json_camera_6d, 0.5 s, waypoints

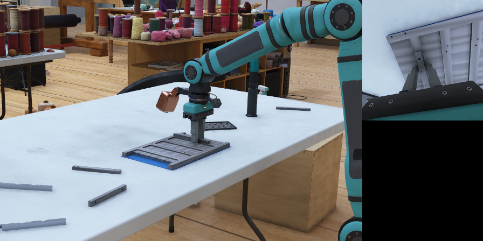R 55 57 1972, -2 97 25, -60 19 -78, 26. Base. Camera 572, 2 -97 -25
{"arm": {"position": [0.055, 0.057, 1.972], "rotation": [0.799, 0.167, -0.578, -0.601, 0.186, -0.777], "gripper": 0.026}, "base": [0.000, 0.000, 0.000]}

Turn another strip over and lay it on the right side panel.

{"arm": {"position": [0.056, 0.029, 1.965], "rotation": [0.799, 0.167, -0.577, -0.601, 0.185, -0.778], "gripper": 0.026}, "base": [0.000, 0.000, 0.000]}
